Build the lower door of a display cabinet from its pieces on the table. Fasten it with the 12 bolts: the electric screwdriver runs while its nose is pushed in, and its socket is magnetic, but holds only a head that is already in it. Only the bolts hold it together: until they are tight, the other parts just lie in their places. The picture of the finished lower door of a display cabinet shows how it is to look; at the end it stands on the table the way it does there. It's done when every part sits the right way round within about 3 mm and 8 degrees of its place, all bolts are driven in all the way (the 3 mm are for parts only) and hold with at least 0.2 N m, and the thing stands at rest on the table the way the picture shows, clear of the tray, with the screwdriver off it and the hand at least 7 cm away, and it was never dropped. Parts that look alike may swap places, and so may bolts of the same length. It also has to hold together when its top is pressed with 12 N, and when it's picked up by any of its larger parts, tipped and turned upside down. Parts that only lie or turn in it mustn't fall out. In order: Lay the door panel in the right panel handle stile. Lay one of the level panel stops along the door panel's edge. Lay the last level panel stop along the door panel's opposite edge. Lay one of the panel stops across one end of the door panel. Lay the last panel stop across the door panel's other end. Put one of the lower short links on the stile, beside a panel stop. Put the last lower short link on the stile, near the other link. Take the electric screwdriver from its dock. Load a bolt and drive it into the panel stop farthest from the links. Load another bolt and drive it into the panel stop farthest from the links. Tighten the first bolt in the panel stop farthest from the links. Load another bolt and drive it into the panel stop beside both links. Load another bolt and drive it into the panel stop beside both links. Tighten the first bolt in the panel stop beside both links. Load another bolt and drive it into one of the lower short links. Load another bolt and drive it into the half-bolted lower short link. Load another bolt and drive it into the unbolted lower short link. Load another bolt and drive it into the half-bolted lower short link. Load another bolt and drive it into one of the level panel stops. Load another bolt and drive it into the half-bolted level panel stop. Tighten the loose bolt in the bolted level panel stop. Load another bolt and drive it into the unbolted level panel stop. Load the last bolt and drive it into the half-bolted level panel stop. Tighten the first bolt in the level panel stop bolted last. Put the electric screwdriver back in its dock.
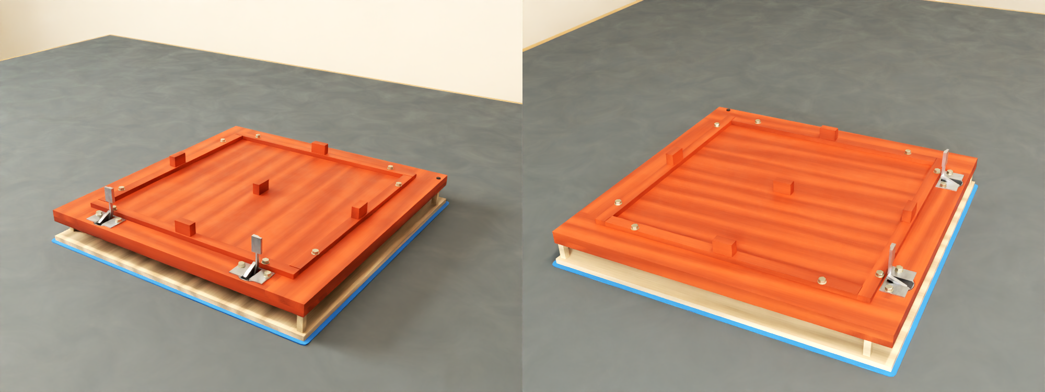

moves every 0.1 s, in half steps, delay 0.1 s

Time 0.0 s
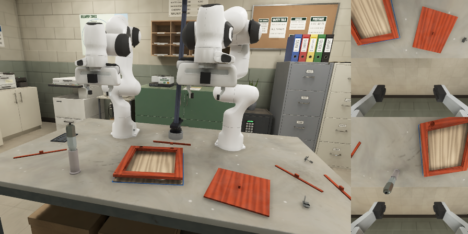C514 R414529474500600500598500480080e413452592 L525521426500600500598500480080e578453533

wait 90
R498502500500500500468 L498502502500500500465
R488506497500498500500 L493508507
R473512495500496500500 L483516514500498500500
R453524493500492500500 L470532525
R437536492500488500500 L459546534500496500500
R419546494500484500500 L448560543500496500500
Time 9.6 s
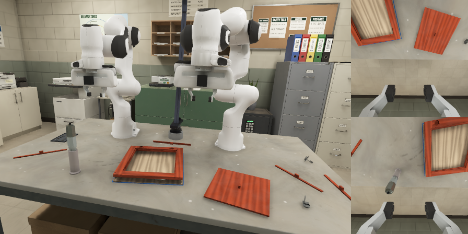C514 R409531473500600500599500483048e413451590 L522525429500600500598500482045e578453534

R411552499500484500500 L444568546500496500500
R408558503500484500500 L442572548500496500500
R408562507498482500500 L442572548500494500500
R409564513498482500500 L442572546
R411562515498484502500 L442574546500496500500
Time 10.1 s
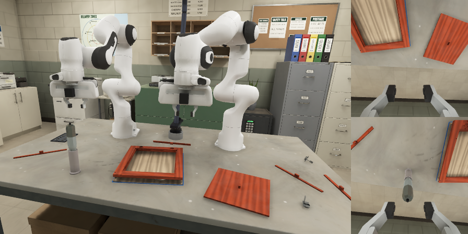C514 R386546473501600500600499499048e409451582 L507543441500600500599500486045e574453533

R413564519500484502500 L446576546500494500500
R414564521500484500500 L446576546498494502500
R416566524500484500500 L446576544498496502500
R420566526498484502500 L446576544500496500500
R420568528498482502500 L448578543500496500500
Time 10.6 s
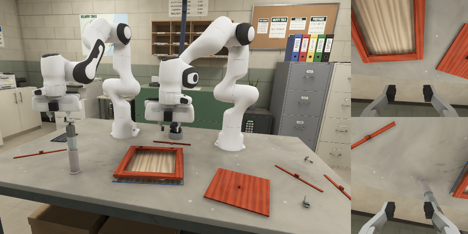C514 R363563478501600500599499515048e403452572 L492563453500600500600500491045e567456527

R421568532500482500500 L450578545500496502500
R421568534500484500500 L450580545500496502500
R423568536498484502500 L452580541500496500500
R424570540498484502500 L457572536500496500500
R426570542500484502500 L467560527498496502500
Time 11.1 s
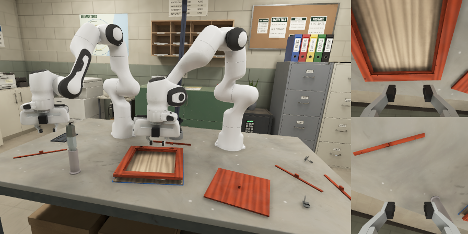C514 R342581486500600500595500532048e395456560 L479584465500600501600500496045e557463517

R428570543500484500500 L476542520
R434568545500484500500 L483528514
R442562544500486502500 L492512505500500500500
R454552539498488502500 L498504500
R469536529498490500500
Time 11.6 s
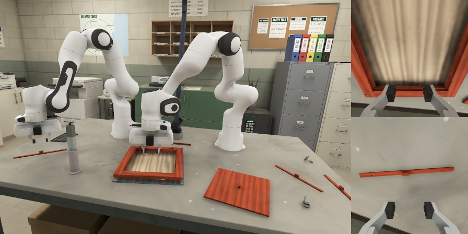C514 R324599498500600500589500546048e384464548 L473594470500600500600500498045e550468514

R480522520
R491508507500498502500
hold
hold
R500500500
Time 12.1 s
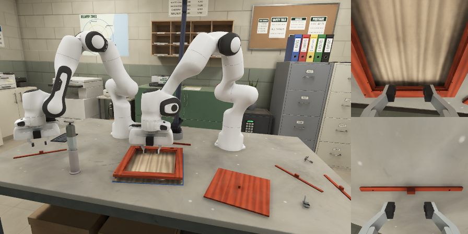C514 R319604502500600500586500550048e379466547 L473594469500600500600500498045e550468513

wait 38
L506500499500500500493
L516498494
L531494487500504500500
L552490481500506500500
L572488475500508500500
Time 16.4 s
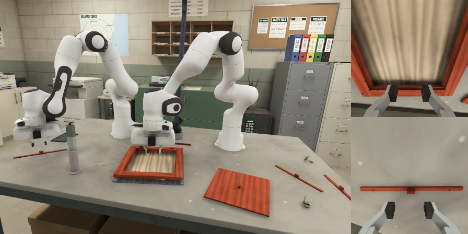C514 R319604502500600500586501550048e379466547 L476594468500600500600500496038e552467514

L587488467500510500500
L595490464500512500500
L599492464500512500500
L599494464500512500500
L599496464502512498500
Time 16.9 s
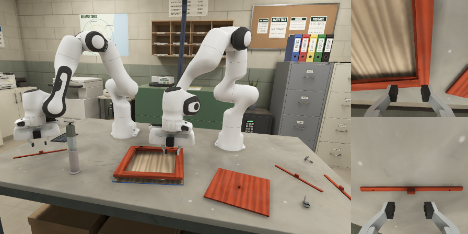C514 R319604502500600500586501550048e379467547 L499591460499600500599501486038e563461517

L599498464502510498500
L597498462500510498500
L599500462500510498500
L597500462500512500500
L599502464500512500500
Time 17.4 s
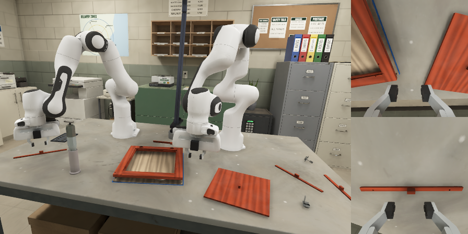C514 R319604502500600500586501550048e379466547 L525590450500600500597500475038e571458518

L599504464500510498500
L599508464500510498500
L599510462500510500500
L593512467500510500500
L583512470500510498500
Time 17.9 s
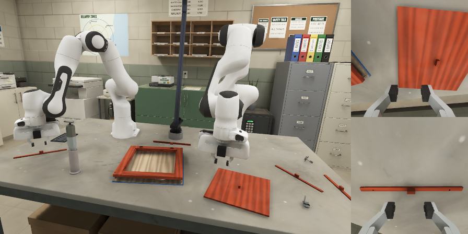C514 R319604502500600500586501550048e379466547 L552592441499600500594501465038e578458516

L564510476498508498500
L545510483
L525506491500502500500
L512502497
hold
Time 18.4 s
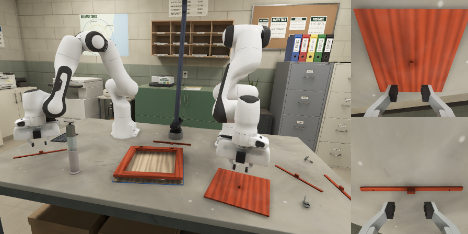C514 R319604502500600500586501550048e379466547 L567594435499600500591501459038e582459512

hold
hold
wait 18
L500500500500500500486
L500506500
L500514498
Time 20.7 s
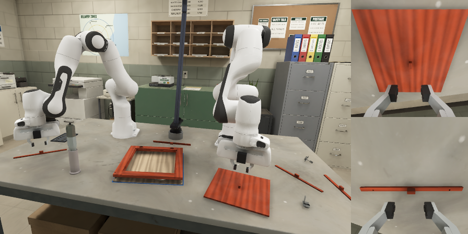C514 R319604502500600500586501550048e379466547 L567594435500600500591501459037e582459512

L500526500
L500538500
L502548500
L502550500
L500546500
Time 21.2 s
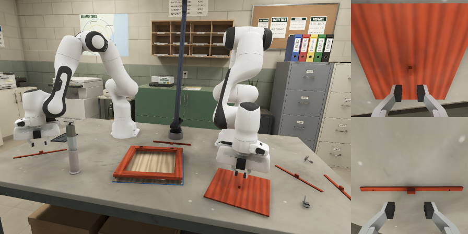C514 R319604502500600500586501550048e379466547 L568602435500600501591501459024e581463505

L500540500
L500530500
L500522500
L500514500
L500508500
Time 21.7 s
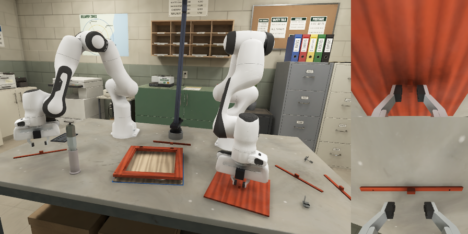C514 R319604502500600500586501550048e379466547 L568612435500600500591501459024e580468498

L500502500
hold
hold
L500500500500500500476
hold
hold
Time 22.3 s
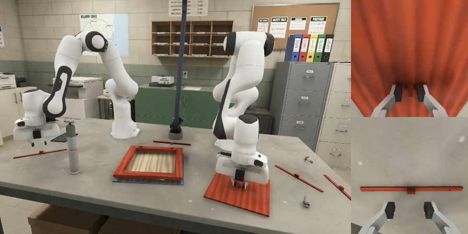C514 R319604502500600500586501550048e379466547 L568613435500600500591500459024e580469497

hold
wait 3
L500498500
L500492500
L500480500
L502466498
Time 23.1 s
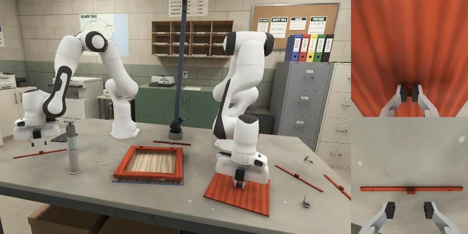C514 R319604502500600500586501550048e379466547 L568612435500600500591501459008e580469497

L502454498
L500452500
L498462500
L498478500
L500490500
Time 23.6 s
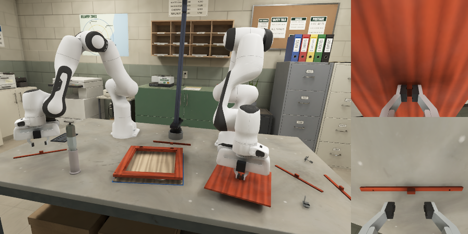C514 R319604502500600500586501550048e379466547 L568603435500600500591500459007e581463505

hold
hold
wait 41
L498496500
L488490499
L472482499500498500500
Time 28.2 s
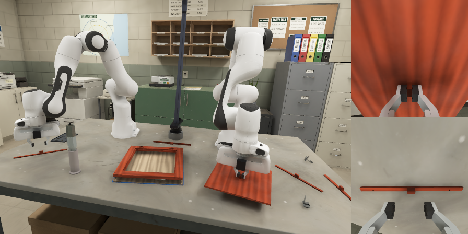C514 R319604502500600500586501550048e379466547 L568602435500600500591501459007e581463506

L450472499500494500500
L432466503500492500500
L414460509500492500500
L403460514500492500500
L397462518500490500500
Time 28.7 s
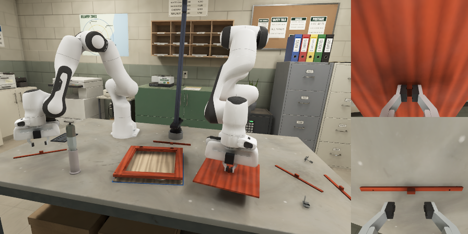C514 R319604502500600500586501550048e379466547 L553595436500600500593500464007e577460511

L398466524500490500500
L398472530500490500500
L399478536500492500500
L399484540500490502500
L400488544500490502500
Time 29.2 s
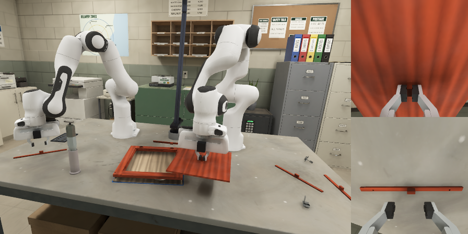C514 R319604502500600500586501550048e379466547 L526587443500600500597500474007e571459517

L402492548500490502500
L405496552502492500500
L407502556502492500500
L409506557500490502500
L414514563500490502500
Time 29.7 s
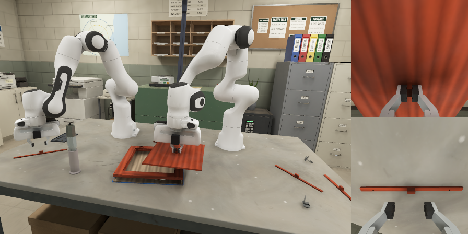C514 R319604502500600500586501550048e379466547 L500586455500600500599500484007e564460518

L416522565500490502500
L422532568500490500500
L432538567500492500500
L447542558500494502500
L462544544500494502500
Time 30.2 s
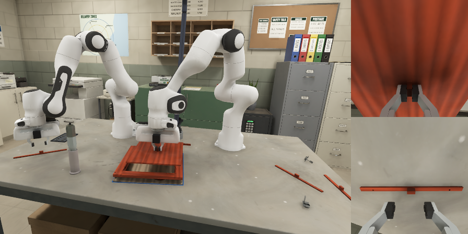C514 R319604502500600500586501550048e379466547 L479593473500600500600500494007e553464517

L479540528
L489532515
L498520504
L500510500
L502504500
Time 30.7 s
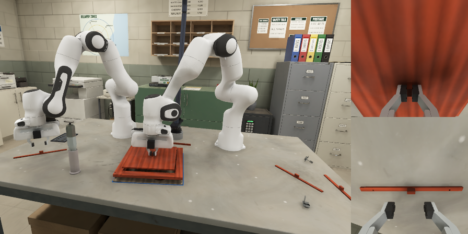C514 R319604502500600500586501550048e379466547 L473602480500600500600500497007e546470514

L500500500500498500500
hold
hold
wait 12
L500498498498500502500
L498502498496500504500
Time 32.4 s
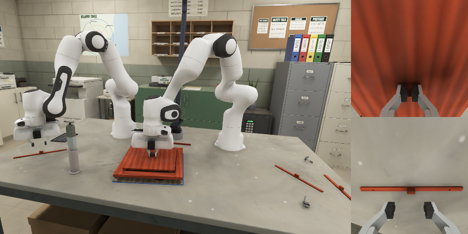C514 R319604502500600500586501550048e379466547 L473603480500600500600500498007e546470514

L498504498497500506500
L500506500
L500504502
L501502506
L501500506
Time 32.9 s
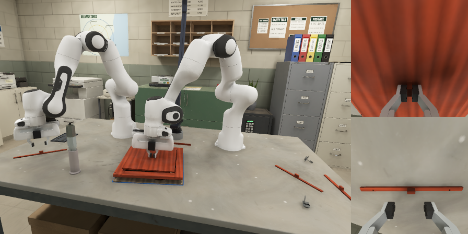C514 R319604502500600500586501550048e379466547 L473605479496600499600504498007e545470514

hold
L500500502502500500500
L502502502504500500500
L504502502
L506500499
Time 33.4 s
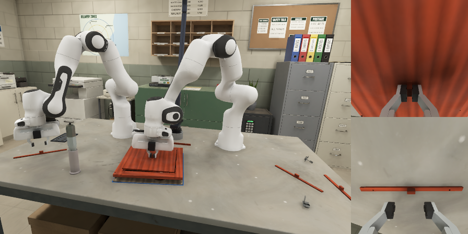C514 R319604502500600500586501550048e379466547 L473605480496600499600504497008e546471513

L506500499
L504500500
L502502500
L502504500500500498500
L502504500500500496500
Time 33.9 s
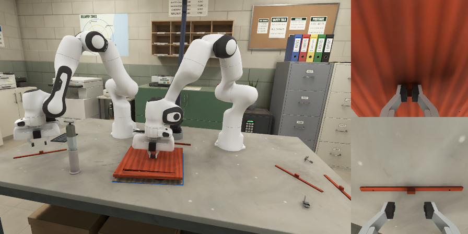C514 R319604502500600500586501550048e379466547 L474605480496600500600504498008e546471513

L500504502500500496500
L500504500500500496500
L498504502
L498502500
hold
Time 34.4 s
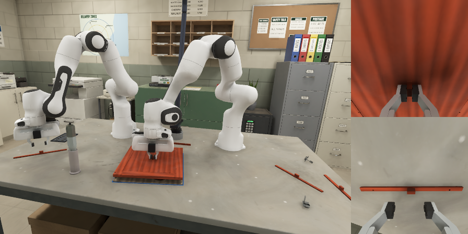C514 R319604502500600500586501550048e379466547 L474607480500600500600500498008e544472513

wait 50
L500502502500500500514
L500502502500500500510
hold
L500502500
L500498498
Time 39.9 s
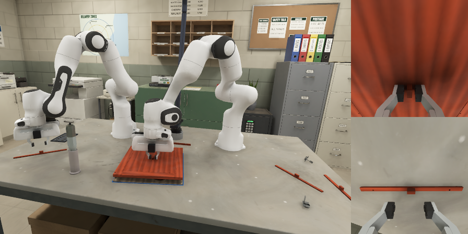C514 R319604502500600500586501550048e379466547 L474607480500600500600500498018e544472513

L500492498
L502480498
L506472495500502500500
L517466488500504500531
L534466479500508500500
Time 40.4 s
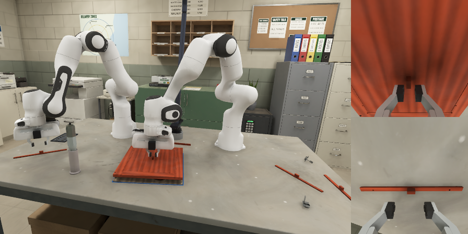C514 R319604502500600500586501550048e379466547 L474603479499600500600501497018e546470514

L555468464500512500500
L572476455502516500500
L586484451502518500500
L592488453500518500500
L594490456500518498500
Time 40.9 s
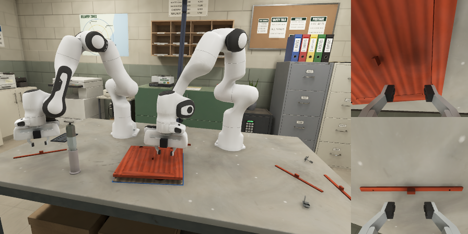C514 R319604502500600500586501550048e379467547 L492596469499600500599501483049e557463516

L597492460500518498500
L599496464500518498500
L601496466500518500500
L602498470500518500500
L602500474500518498500
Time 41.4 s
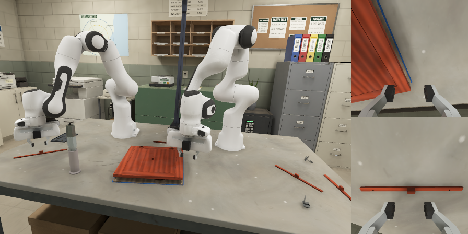C514 R319604502500600500586501550048e379467547 L518594459499600500594501466049e568459518

L602502476500518498500
L602502478500518498500
L602504480500518498500
L605504484500518498500
L607504485500518500500
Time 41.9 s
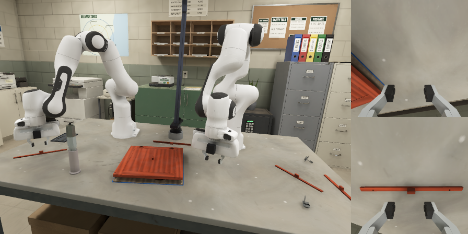C514 R319604502500600500586501550048e379466547 L545595453499600500586501449049e576457520

L605506487500518500500
L606508491500518498500
L606508493500518498500
L606508495500518498500
L606508497500518500500
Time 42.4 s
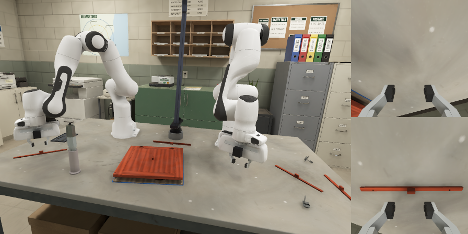C514 R319604502500600500586501550048e379466547 L574597451499600500576501434049e583456520

L606508499500518500500
L605510504500518498500
L605510508500518498500
L603510510500518498500
L604510512500518498500
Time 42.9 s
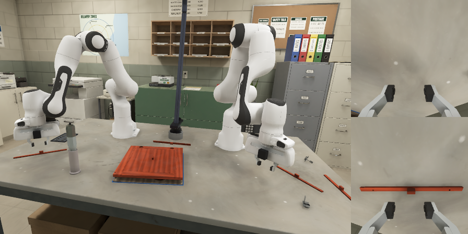C514 R319604502500600500586501550048e379466547 L602599452499600500562501422049e591457518

L602512516500518500500
L602512520500518500500
L603512524500518498500
L595512529500518498500
L581510528500516500500
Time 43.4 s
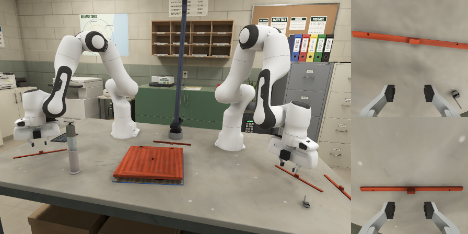C514 R319604502500600500586501550048e379467547 L629602457499600501547501412049e600459516

L562508522500512500500
L542506516500506498500
L523504510500504498500
hold
hold
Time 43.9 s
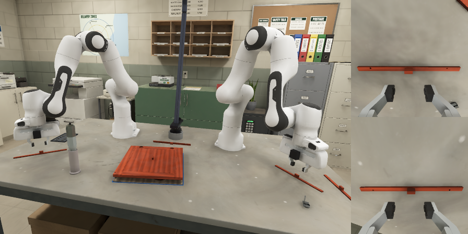C514 R319604502500600500586501550048e379466547 L642604461499600500539501408049e607461515

L500500500
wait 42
L500500500500500500486
L500506502
L502516502
L502528504
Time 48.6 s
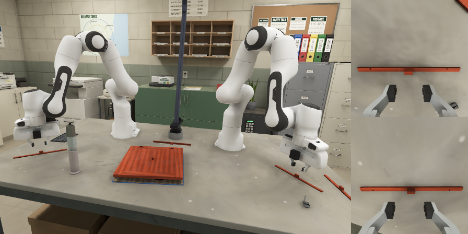C514 R319604502500600500586501550048e379466547 L642604462500600500539500408036e607461515

L502532504
L500532504
L500526502
L500520502
L502514500
